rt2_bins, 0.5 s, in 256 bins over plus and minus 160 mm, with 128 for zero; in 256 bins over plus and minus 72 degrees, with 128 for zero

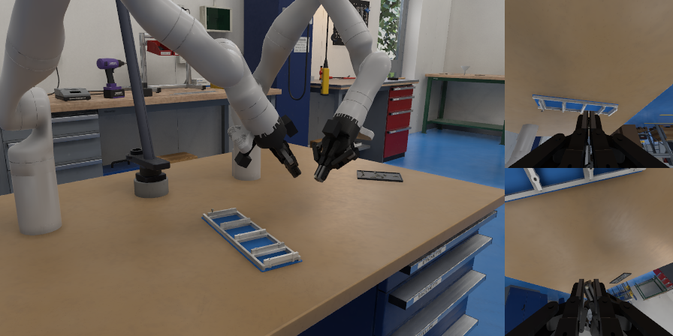R 451 122 155, 0 64 -77, -90 34 28, 14. L 470 216 128, 0 -62 -79, 100 0 0, 2. Camera 1093 -584 408, -71 65 -26, 67 74 1

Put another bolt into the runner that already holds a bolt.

0 140 145 126 131 102 156 213 128 128 128 128 128 128 255
